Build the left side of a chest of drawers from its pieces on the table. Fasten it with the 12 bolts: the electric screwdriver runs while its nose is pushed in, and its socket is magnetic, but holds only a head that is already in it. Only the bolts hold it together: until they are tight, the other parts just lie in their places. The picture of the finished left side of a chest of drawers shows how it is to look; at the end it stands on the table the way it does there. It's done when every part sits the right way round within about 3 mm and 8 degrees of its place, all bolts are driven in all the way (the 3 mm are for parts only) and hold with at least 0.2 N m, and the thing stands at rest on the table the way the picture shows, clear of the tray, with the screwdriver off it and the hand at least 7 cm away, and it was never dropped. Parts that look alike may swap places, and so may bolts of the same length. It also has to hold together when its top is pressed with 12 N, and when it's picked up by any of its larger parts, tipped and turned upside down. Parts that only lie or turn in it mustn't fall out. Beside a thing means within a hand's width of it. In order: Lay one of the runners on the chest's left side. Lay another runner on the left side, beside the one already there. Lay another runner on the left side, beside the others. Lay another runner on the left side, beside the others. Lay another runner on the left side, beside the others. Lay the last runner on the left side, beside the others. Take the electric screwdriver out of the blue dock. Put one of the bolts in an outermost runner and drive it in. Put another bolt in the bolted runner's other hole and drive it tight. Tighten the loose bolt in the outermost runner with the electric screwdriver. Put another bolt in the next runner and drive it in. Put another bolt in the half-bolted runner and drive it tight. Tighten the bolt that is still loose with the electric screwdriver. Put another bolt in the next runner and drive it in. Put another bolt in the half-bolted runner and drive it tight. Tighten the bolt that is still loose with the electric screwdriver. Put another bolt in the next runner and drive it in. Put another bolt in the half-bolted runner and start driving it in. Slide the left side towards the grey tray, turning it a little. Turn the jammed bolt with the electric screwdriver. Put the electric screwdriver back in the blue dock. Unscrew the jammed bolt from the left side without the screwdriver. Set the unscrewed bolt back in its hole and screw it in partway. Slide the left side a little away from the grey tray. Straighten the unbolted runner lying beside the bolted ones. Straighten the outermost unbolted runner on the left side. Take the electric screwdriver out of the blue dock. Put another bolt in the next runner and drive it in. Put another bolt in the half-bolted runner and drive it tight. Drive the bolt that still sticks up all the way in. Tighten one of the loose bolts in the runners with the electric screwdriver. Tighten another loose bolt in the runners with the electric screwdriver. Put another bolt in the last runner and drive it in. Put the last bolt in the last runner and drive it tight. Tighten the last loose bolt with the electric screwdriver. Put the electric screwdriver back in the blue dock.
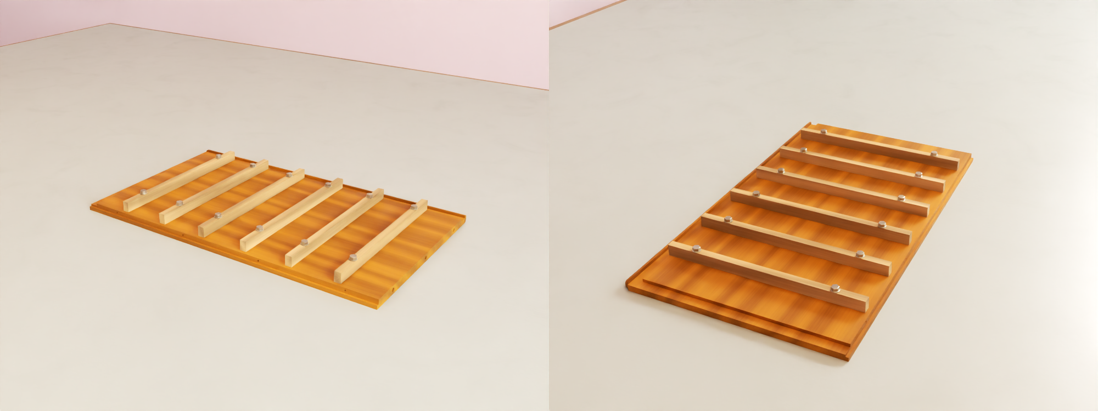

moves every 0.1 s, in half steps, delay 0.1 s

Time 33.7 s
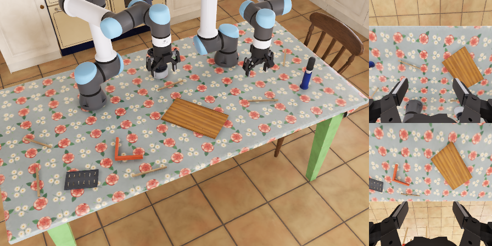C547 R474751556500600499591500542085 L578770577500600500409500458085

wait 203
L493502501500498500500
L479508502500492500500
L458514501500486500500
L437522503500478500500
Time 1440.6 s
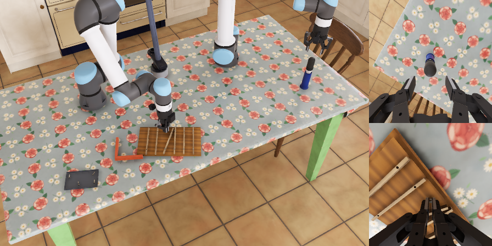C547 R471839555501600499563500577005 L664786640498600495411500546061

hold
hold
hold
hold
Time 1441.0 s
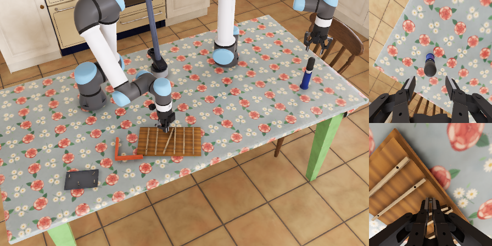C547 R471839555501600500563500577005 L664786640498600495411500546061

hold
hold
hold
hold
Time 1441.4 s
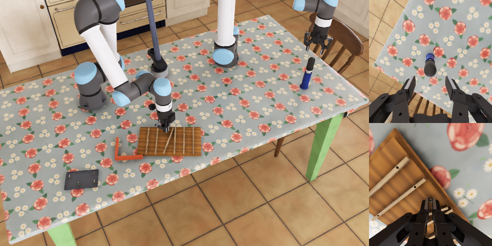C547 R471839555501600499563500577005 L664786640498600495411500546061

hold
hold
hold
hold
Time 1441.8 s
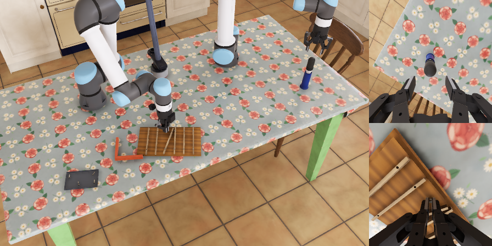C547 R471839555501600499563500577005 L664786640498600495411500546061

hold
hold
hold
hold
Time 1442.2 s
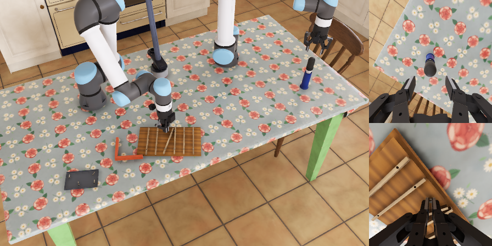C547 R471839555501600499563500577005 L664786640498600495411500546061

hold
hold
hold
hold
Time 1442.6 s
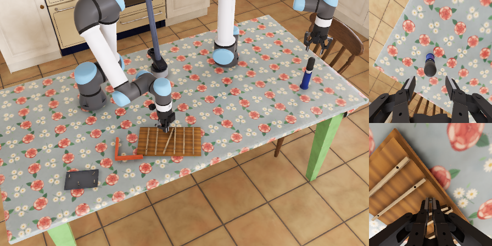C547 R471839555501600499563500577005 L664786640498600495411500546061

hold
hold
hold
hold
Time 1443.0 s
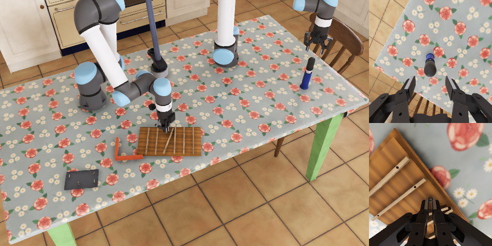C547 R471839555501600499563500577005 L664786640498600495411500546061

hold
hold
hold
hold
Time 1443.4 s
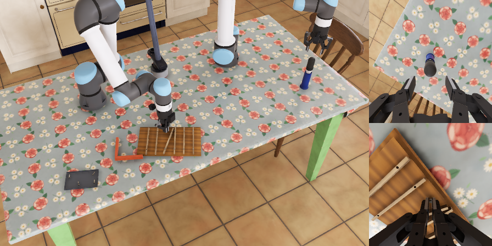C547 R471839555501600499563500577005 L664786640498600495411500546061

hold
hold
hold
hold
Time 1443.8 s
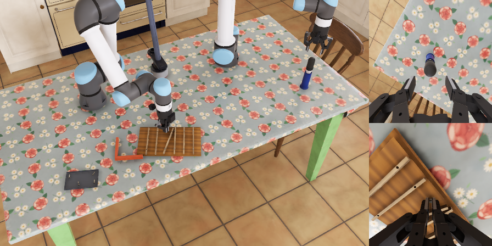C547 R471839555501600499563500577005 L664786640498600495411500546061

hold
hold
hold
hold
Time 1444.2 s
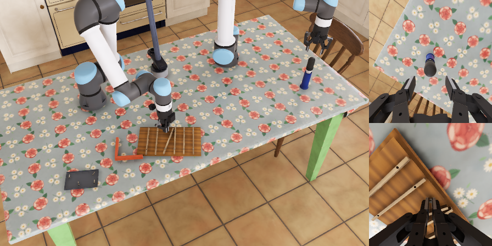C547 R471839555501600499563500577005 L664786640498600495411500546061

hold
hold
hold
hold
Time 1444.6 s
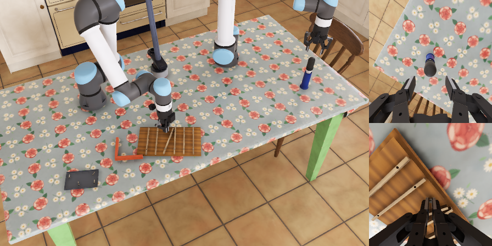C547 R471839555501600499563500577005 L664786640498600495411500546061

hold
hold
hold
hold
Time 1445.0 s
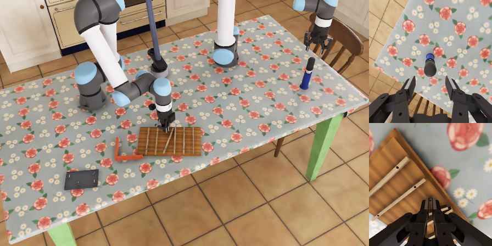C547 R471839555501600499563500577005 L664786640498600495411500546061

hold
hold
hold
hold
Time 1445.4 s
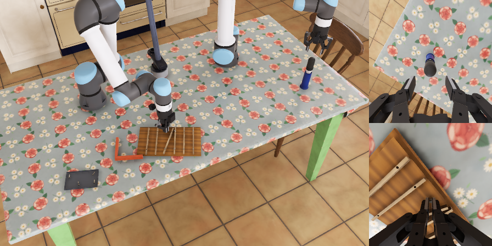C547 R471839555501600499563500577005 L664786640498600495411500546061

hold
hold
hold
hold
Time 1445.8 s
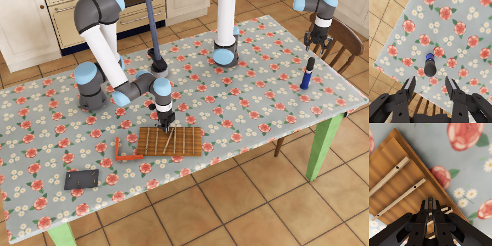C547 R471839555501600499563500577005 L664786640498600495411500546061

hold
hold
hold
hold
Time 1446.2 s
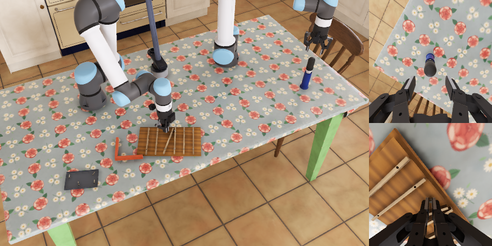C547 R471839555501600499563500577005 L664786640498600495411500546061

hold
hold
hold
hold
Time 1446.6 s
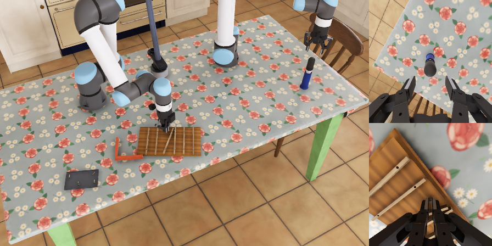C547 R471839555501600499563500577005 L664786640498600495411500546061

hold
hold
hold
hold
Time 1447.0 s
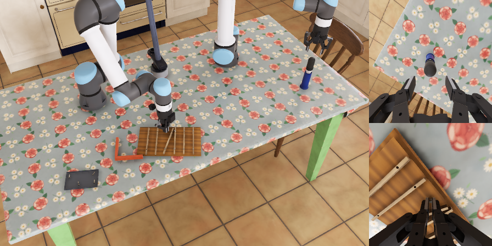C547 R471839555501600499563500577005 L664786640498600495411500546061

hold
hold
hold
hold
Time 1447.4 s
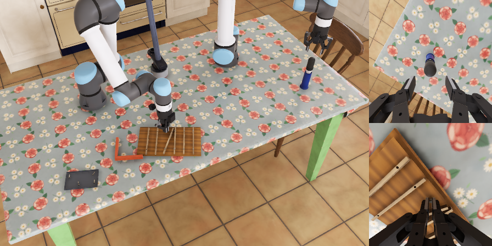C547 R471839555501600500563500577005 L664786640498600495411500546061

hold
hold
hold
hold
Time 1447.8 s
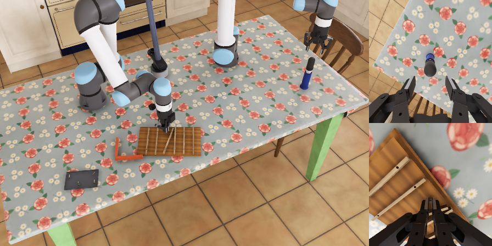C547 R471839555501600499563500577005 L664786640498600495411500546061

hold
hold
hold
hold
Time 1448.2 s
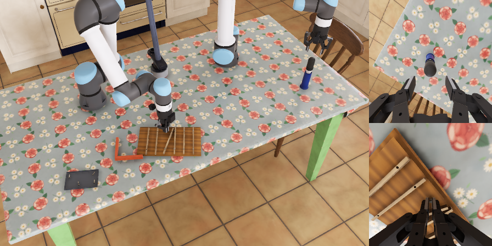C547 R471839555501600499563500577005 L664786640498600495411500546061

hold
hold
hold
hold
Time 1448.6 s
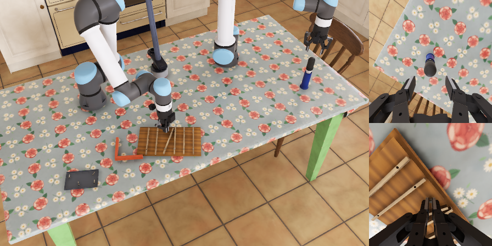C547 R471839555501600499563500577005 L664786640498600495411500546061

hold
hold
hold
hold
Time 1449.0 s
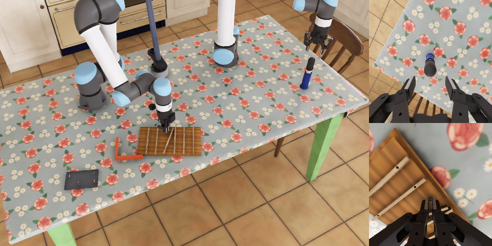C547 R471839555501600500563500577005 L664786640498600495411500546061

hold
hold
hold
hold
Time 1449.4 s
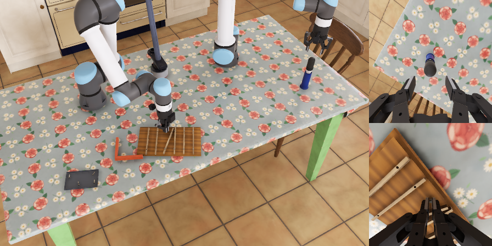C547 R471839555501600499563500577005 L664786640498600495411500546061

hold
hold
hold
hold
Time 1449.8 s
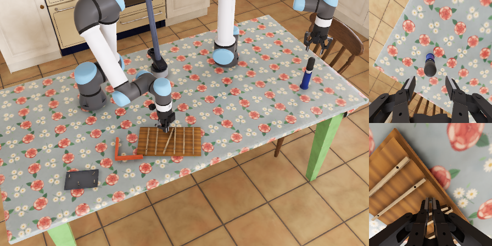C547 R471839555501600499563500577005 L664786640498600495411500546061

hold
hold
R500502500500492500500
R500502500500484500500
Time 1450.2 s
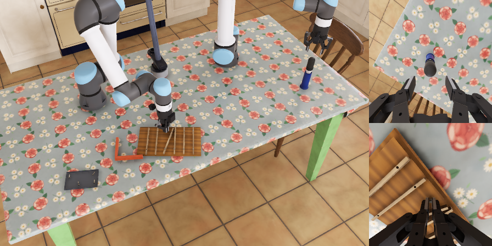C547 R471839555501600500563500578005 L664786640498600495411500546061

R500502500500486500500
hold
hold
hold
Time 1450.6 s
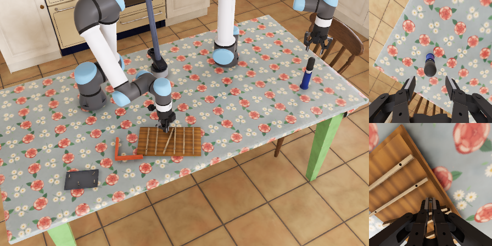C547 R471839555501600500557500582005 L664786640498600495411500546061

hold
hold
hold
hold
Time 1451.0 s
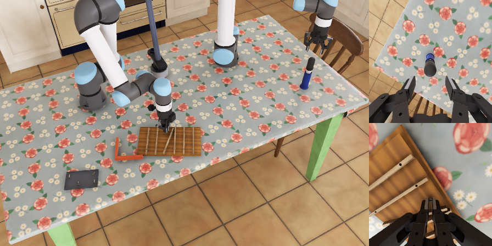C547 R471839555501600500556500583005 L664786640498600495411500546061

hold
hold
hold
hold
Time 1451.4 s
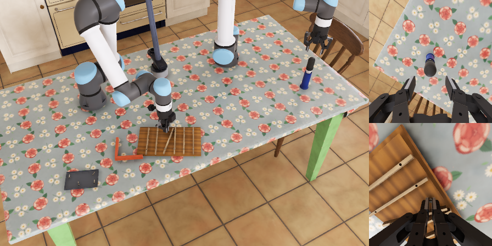C547 R471839555501600499556500583005 L664786640498600495411500546061

hold
hold
hold
hold
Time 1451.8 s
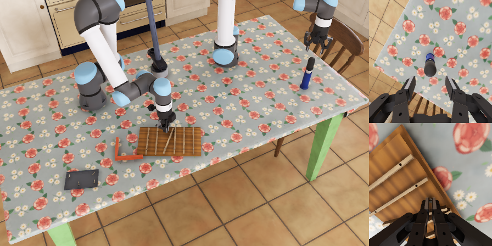C547 R471839555501600499556500583005 L664786640498600495411500546061

hold
hold
hold
hold
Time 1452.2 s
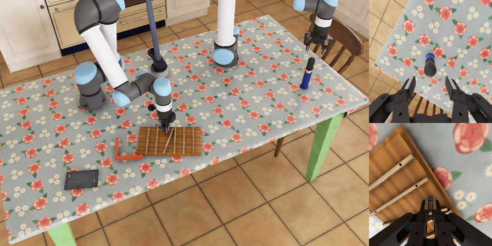C547 R471839555501600499556500583005 L664786640498600495411500546061

hold
hold
hold
hold
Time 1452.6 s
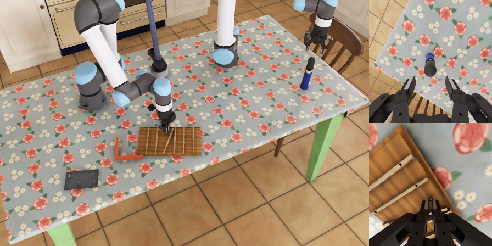C547 R471839555501600500556500583005 L664786640498600495411500546061

hold
hold
hold
hold
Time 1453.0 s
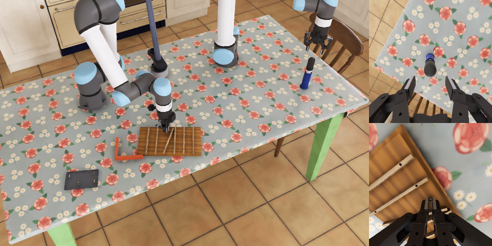C547 R471839555501600500556500583005 L664786640498600495411500546061

hold
hold
hold
hold
